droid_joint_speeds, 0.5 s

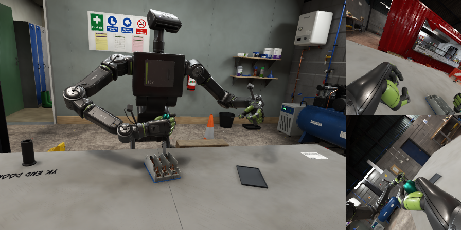R joints 56 38 -90 90 6 48 138, 369 32 193, -67 73 9, 74 66 14, 0, tips 35 64 103, 20 38 67, 5 37 67, -10 33 63, -22 31 60. L joints -18 50 25 107 113 -46 7, 435 340 210, 25 -88 -41, -97 -19 -18, 9, tips 18 -30 106, 18 -64 108, 6 -44 74, -10 -40 66, -21 -39 60. Torso joints 406. Base. Camera 1237 -176 441, -94 22 -25, 21 98 6

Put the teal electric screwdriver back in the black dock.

[0.01, 0.01, 0.00, 0.02, 0.00, -0.01, 0.01, 1.00, 0.000, 0.000, 0.000, 0.000, 0.000, 0.000, 0.000, 0.000, 0.000, 0.001, 0.000, -0.002, 0.000, 0.000, 0.000, 0.00, 0.00, 0.00, 0.01, 0.00, 0.00, 0.00, 0.90, 0.000, 0.000, 0.000, 0.000, 0.000, 0.000, 0.000, 0.000, 0.000, 0.000, 0.000, 0.000, 0.000, 0.000, 0.000, 0.000, 0.000, 0.000, 0.000]
